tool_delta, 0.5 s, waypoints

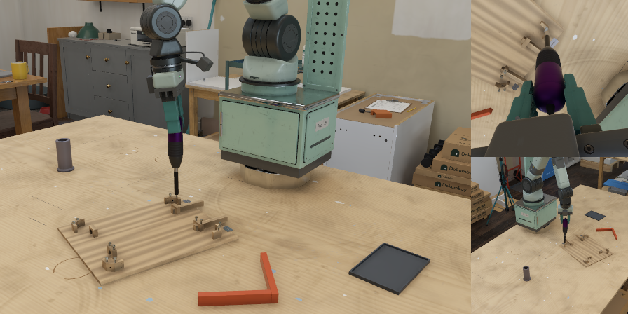R -128 283 1035, 12 99 0, 7 -1 100, 34. Camera 485, 1 33 95, 100 -2 0

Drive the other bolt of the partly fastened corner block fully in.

R500500503501501500466
